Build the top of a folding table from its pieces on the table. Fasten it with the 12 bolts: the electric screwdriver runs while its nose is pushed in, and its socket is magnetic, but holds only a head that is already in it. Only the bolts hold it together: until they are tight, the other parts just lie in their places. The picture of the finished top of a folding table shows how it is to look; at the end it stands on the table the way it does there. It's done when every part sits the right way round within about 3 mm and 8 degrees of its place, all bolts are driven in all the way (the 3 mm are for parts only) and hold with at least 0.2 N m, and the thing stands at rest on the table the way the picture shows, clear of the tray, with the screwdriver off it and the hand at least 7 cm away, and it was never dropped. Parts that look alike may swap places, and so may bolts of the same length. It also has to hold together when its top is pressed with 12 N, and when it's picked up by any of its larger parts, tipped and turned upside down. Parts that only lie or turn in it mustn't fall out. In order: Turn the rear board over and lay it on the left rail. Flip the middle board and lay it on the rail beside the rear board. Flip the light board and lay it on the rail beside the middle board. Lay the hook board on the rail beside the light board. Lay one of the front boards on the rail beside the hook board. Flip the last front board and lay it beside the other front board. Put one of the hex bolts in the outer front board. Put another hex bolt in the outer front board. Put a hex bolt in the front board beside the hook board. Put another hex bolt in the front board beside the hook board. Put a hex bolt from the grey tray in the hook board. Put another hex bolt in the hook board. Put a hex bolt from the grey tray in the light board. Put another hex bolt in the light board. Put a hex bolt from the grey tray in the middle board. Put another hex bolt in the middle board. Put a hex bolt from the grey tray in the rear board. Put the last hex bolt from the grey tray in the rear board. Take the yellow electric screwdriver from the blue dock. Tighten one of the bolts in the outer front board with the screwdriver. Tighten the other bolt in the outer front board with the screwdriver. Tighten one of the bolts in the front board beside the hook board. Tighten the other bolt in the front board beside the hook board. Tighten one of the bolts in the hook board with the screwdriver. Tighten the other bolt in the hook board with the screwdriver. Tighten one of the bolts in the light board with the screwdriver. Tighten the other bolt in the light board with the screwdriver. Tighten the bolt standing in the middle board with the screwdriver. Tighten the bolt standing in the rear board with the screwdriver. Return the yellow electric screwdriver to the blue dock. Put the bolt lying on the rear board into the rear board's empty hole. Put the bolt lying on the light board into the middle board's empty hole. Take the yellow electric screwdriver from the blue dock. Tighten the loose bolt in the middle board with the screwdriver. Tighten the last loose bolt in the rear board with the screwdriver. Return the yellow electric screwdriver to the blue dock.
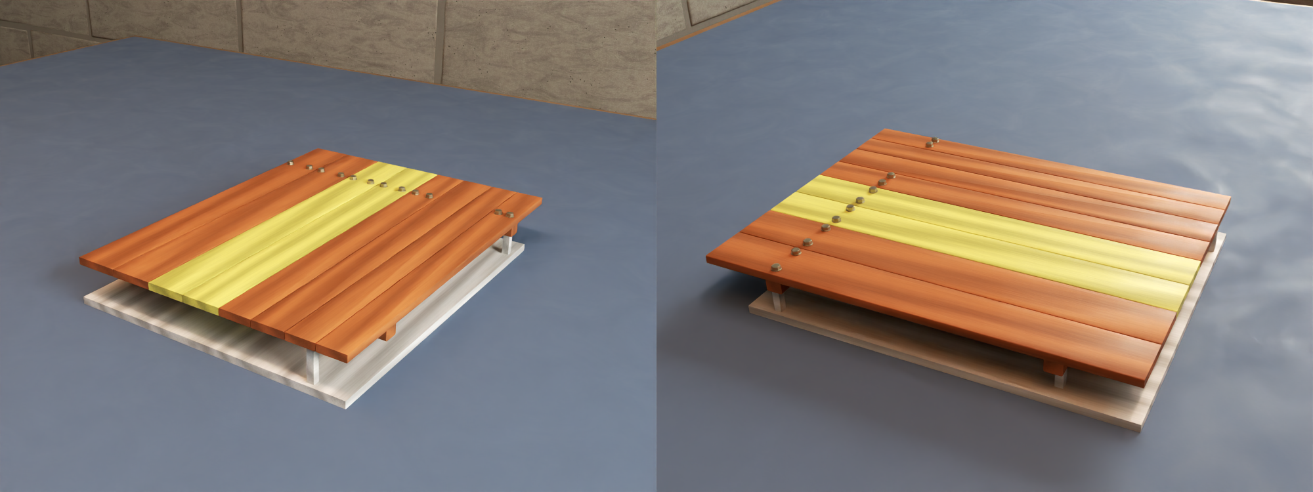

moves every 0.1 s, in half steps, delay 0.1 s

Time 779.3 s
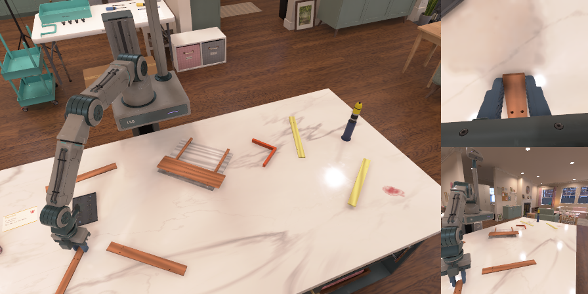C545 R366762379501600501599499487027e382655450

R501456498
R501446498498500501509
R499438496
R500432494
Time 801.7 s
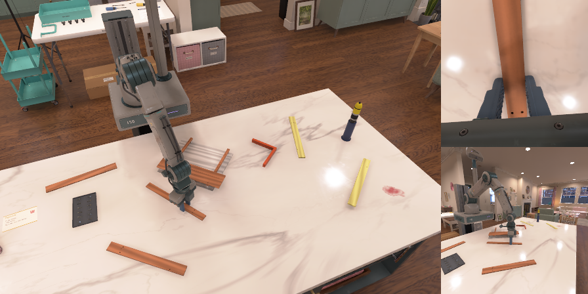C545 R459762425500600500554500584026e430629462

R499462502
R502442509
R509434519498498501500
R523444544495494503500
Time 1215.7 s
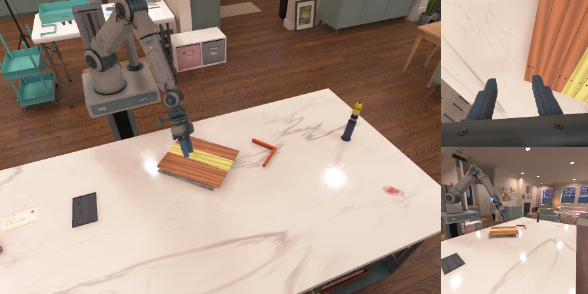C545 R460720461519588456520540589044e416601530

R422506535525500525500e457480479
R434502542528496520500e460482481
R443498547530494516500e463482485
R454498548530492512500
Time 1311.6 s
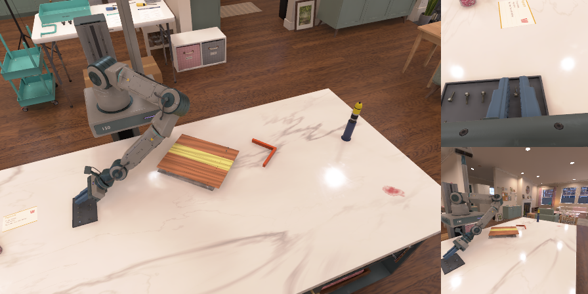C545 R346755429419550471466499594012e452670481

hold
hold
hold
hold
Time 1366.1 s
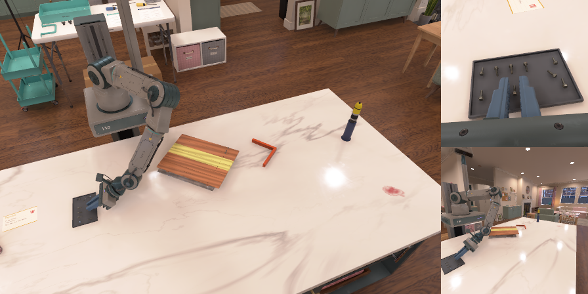C545 R360756422417552479475499597012e445655472

R500510498
R500512498500500502500
R500510498
R500510500
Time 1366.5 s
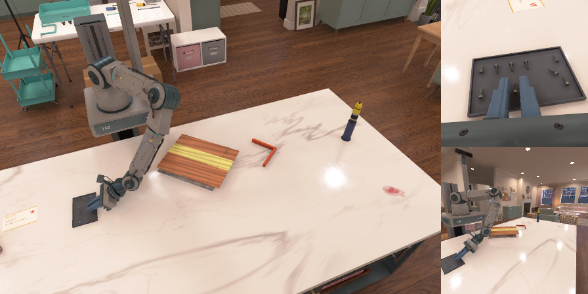C545 R360758422417551479475499597012e445658472

R500510502
hold
hold
hold
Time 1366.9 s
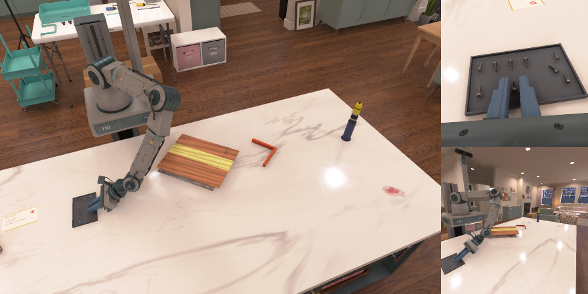C545 R360759422416550478475499597012e445659472

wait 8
R500504500500500500488
hold
hold
hold
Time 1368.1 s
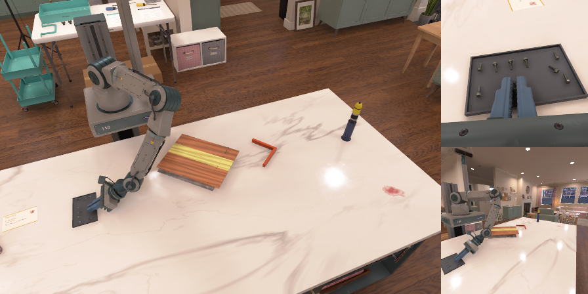C545 R360759422416549478475499597006e445660472

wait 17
R500490498
R502472498500500498500e503472507
R511450504501500496500
R526440513501498492500
R555450523505494485500
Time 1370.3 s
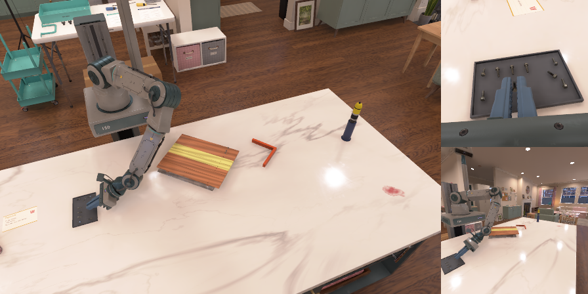C545 R361754422417551478475499597006e446654473

R579468535508490477500
R596486542509488473500
R601496546509488473500
R603502546511488474500
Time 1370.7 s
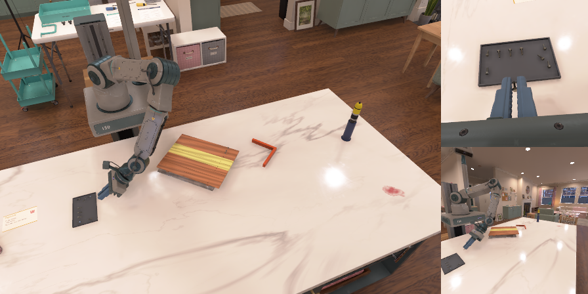C545 R376747428427564476468499595006e446635481

R605504546513488472500
R603502546513486472500
R599500547513486472500
R599496545515488472500
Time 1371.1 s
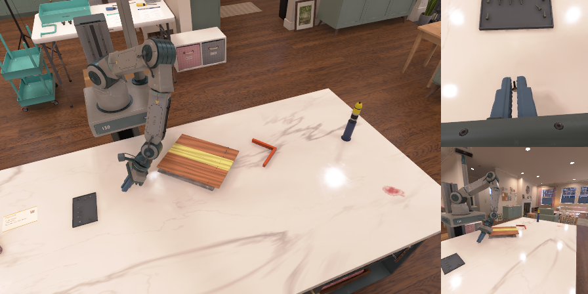C545 R397747438443578476459498591006e443621488

R604494544515488472500
R604496544517488473500
R603500548517488473500
R603500548517486475500
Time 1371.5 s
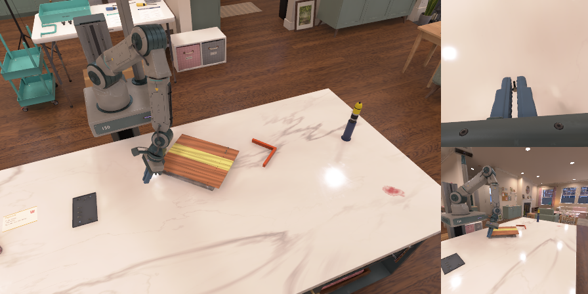C545 R419746448461590480450498587006e436610489

R603502550517486475500
R603500550519488475500
R602496552521488475500
R605494550521486475500
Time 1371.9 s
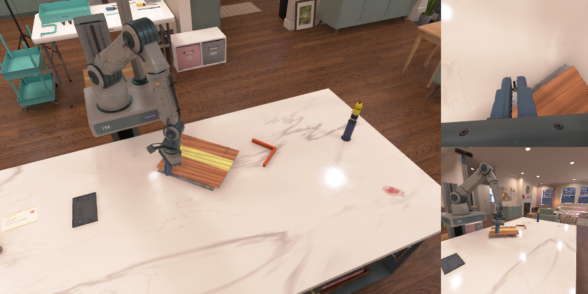C545 R440746458479597489442497581006e430606486

R606496551521486475500
R606498551521488475500
R605498550523488478500
R602496552523486478500e492532466
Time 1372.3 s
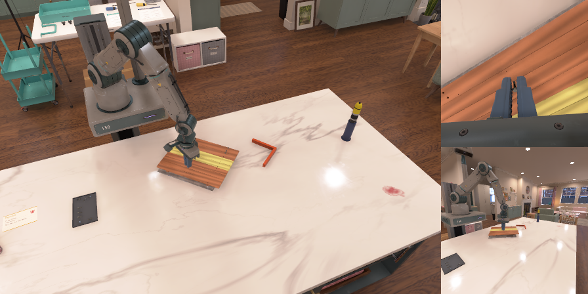C545 R462745469497600502433496575006e426608480

R602494552523486478500
R602494552523486478500
R599494547524488480500
R580504538519490483500
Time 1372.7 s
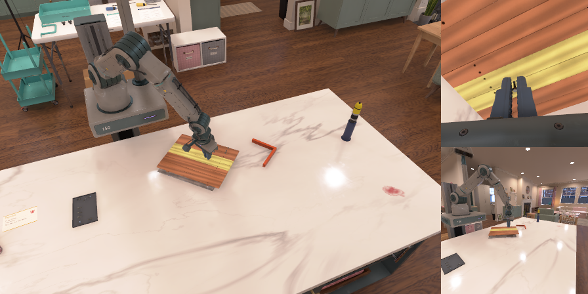C545 R484743480511598518426496567006e426615473

R560514530514492488500
R535524519509496494500
R517528509505498497500
R506522503
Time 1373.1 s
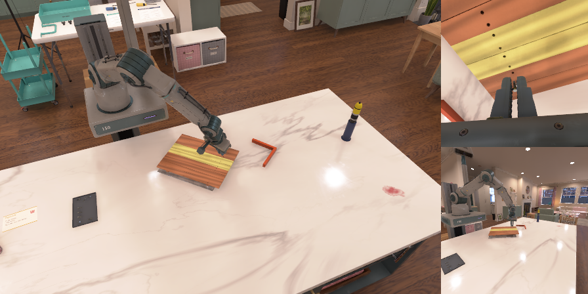C545 R497745486517594529421495562006e428625468

hold
hold
hold
hold
hold
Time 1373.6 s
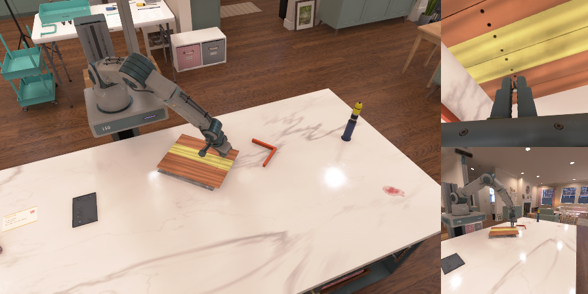C545 R498748487518594530421496561006e429627467

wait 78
R498502502
R498508502498502500500
R498510502498502502500
hold
R498502500
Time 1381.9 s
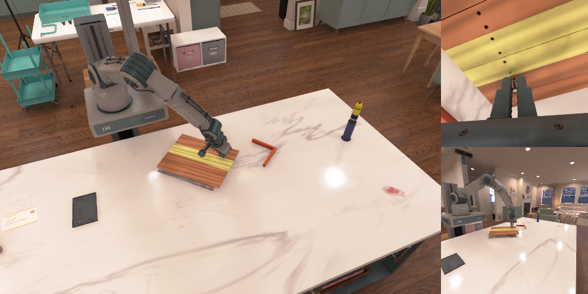C545 R497749487518594529422496562006e430628468

hold
hold
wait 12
R500504500
R500508500
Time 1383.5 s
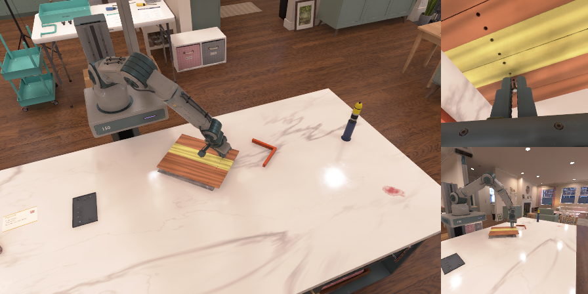C545 R497750487517594529422496562006e430628468

R500510500
hold
hold
hold
